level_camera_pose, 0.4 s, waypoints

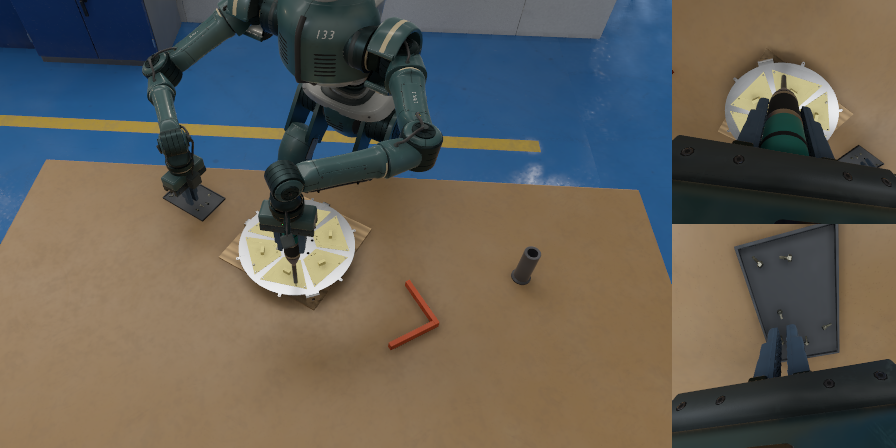R -391 1139 955, 0 100 0, 54 0 84, 8. L -96 966 678, 0 100 0, -99 0 16, 36. Base. Camera 1173, 0 80 61, 100 0 0
R402785489500600500554500584008 L476741419500600500401500516036 B500500500

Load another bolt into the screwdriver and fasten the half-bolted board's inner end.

R401788490499600500553501585009 L476743420500600500401500516022
